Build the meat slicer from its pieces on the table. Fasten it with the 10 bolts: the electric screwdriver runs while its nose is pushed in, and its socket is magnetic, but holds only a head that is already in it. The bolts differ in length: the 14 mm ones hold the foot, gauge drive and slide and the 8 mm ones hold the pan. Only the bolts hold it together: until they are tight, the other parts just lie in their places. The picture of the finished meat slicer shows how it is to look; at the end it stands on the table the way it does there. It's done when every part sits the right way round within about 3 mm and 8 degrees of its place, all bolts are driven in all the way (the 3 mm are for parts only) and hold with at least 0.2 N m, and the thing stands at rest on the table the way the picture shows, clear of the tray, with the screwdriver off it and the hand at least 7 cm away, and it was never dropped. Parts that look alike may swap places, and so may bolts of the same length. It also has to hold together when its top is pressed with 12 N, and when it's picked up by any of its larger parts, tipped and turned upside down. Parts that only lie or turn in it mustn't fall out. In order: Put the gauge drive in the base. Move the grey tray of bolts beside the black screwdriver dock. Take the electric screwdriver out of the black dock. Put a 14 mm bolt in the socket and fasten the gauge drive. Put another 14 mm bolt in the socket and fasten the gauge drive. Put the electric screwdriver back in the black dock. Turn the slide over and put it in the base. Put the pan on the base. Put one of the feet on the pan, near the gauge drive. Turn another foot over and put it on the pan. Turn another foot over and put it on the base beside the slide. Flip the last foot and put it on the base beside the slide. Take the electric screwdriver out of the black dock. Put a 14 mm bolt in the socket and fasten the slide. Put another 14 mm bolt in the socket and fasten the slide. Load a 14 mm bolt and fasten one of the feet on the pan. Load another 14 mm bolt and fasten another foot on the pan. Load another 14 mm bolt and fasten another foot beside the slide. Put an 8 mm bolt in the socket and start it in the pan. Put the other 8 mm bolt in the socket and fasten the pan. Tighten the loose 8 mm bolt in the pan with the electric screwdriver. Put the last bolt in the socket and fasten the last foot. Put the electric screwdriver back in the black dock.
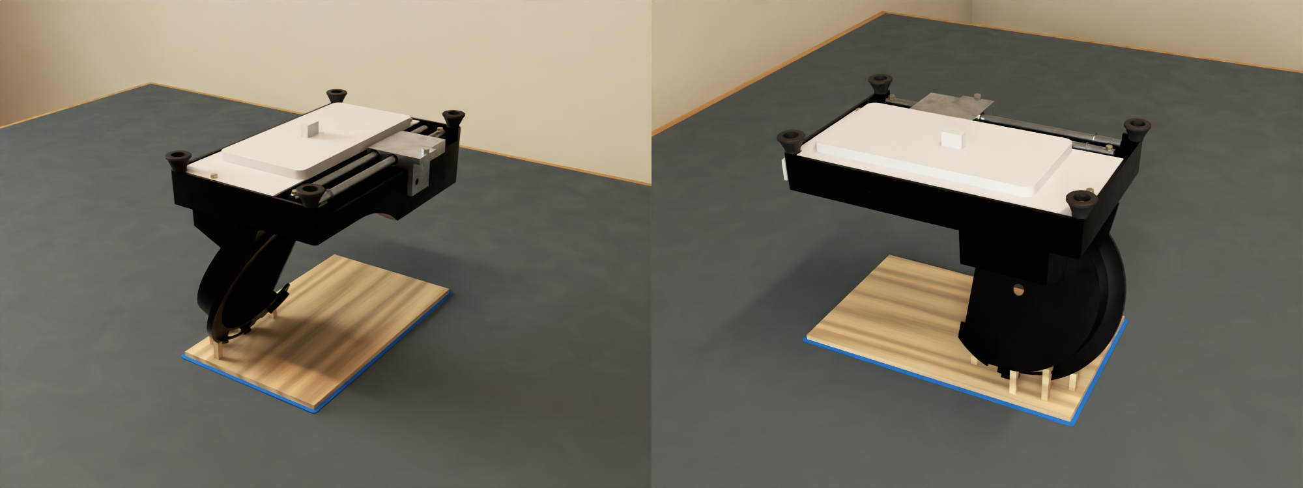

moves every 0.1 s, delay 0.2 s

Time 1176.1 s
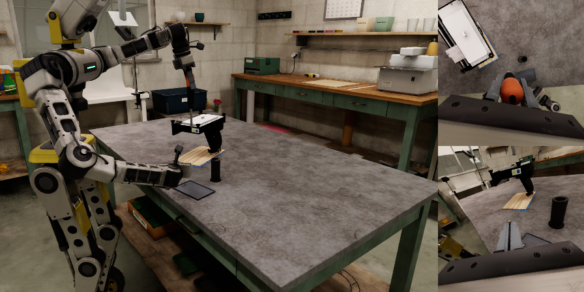C520 R463625540500520598600500500002e406587452 L475556570524597509534500406034e434509631

L488521463e511504469
L488523464
L489522469
L491520475
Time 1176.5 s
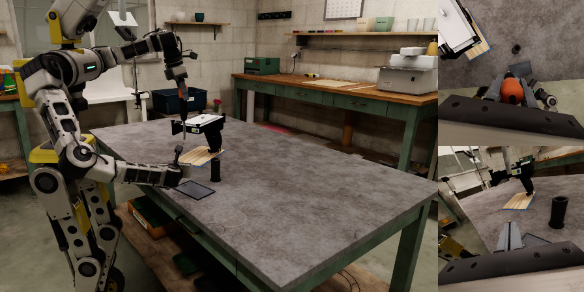C520 R463625540500521598600500500002e406586452 L469564553524597509534500406034e439510618

L494514483
L496508490
L498503496
hold
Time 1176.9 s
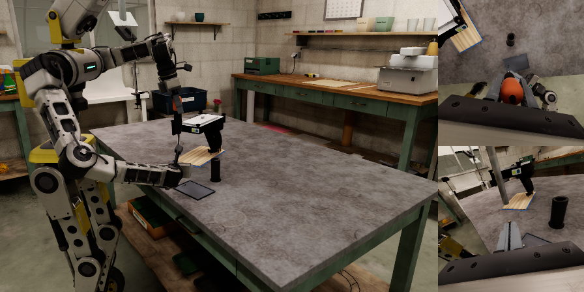C520 R463625540500520598600500500002e406586452 L465573541524597509534500406034e442514608

L500499500
hold
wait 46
L500501500
L500505499
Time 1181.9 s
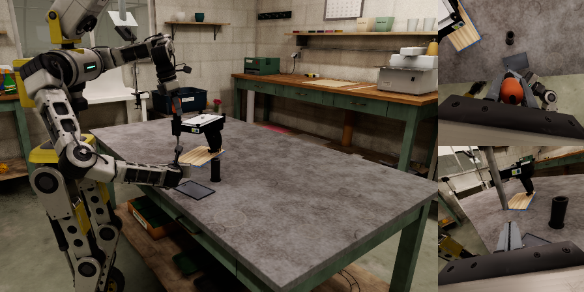C520 R463625540500520598600500500002e406586452 L465575540524597508534500406034e442515607

L500510499
L499512500
L499510501
L500506501
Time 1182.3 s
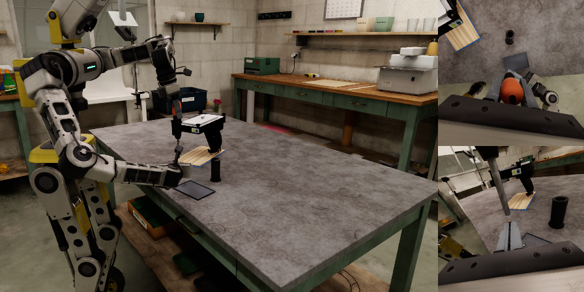C520 R463625540500520598600500500002e406586452 L465578540524597508534500406034e443516607

L500503500
L499502500
L499502500
hold
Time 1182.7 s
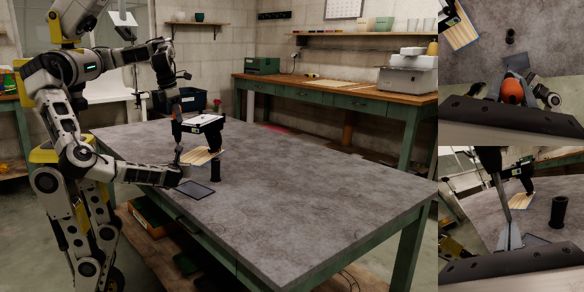C520 R463625540500520598600500500002e406586452 L465581540524597508534500406034e443518607

L500501500
R500499500
hold
hold
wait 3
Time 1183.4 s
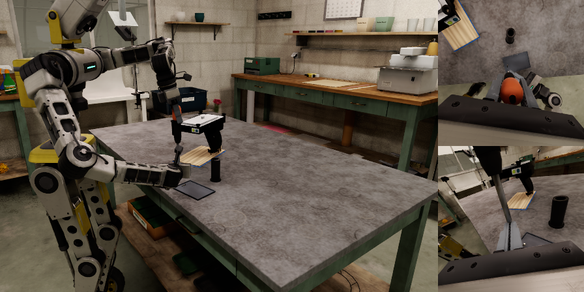C520 R463626540500521598600500500002e406586452 L465581540524597508534500406034e443519607

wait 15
L500500500500504500500e499497501
L500500500500510500500
L500500499500517500500
L500501498500524500500
L500501498500527500500
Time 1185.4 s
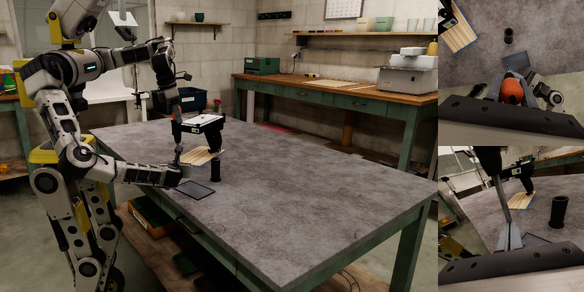C520 R463625540500521598600500500002e406587452 L465581540525597507527500404034e443518608

L500500498500528500500e499501511
L499500498500528500500
L499500498500528500500
L499500498500528500500
